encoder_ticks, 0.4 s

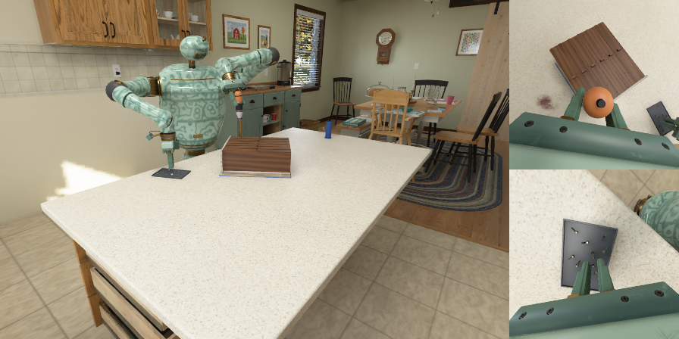R joints 106 33 -116 87 -108 78 132, 557 -196 799, 0 0 -100, -98 19 0, 14. L joints 141 36 -107 130 123 -109 144, 462 167 1053, 50 22 -84, 34 -94 -4, 35. Torso joints 238. Base. Camera 1854 -268 1240, -88 33 -35, 35 94 0
3252,2423,733,3042,820,2941,3547,14,3654,2460,836,3527,3447,811,3685,35,238,0,0,2048

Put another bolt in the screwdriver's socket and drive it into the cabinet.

3252,2424,733,3043,819,2940,3548,14,3637,2507,850,3525,3437,829,3646,0,238,0,0,2048
